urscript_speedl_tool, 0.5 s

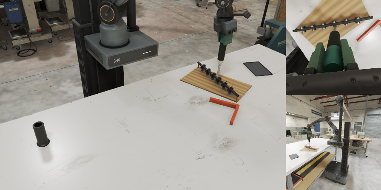R 366 487 1147, 17 98 7, 37 0 -93, 30. Base. Camera 732, 0 57 82, 100 1 0

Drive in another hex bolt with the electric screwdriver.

speedl(in_tool([-0.001, 0.000, 0.004, 0.00, 0.00, 0.00]), a=5)
rq_move(255)
set_base([0.000, 0.000, 0.000])
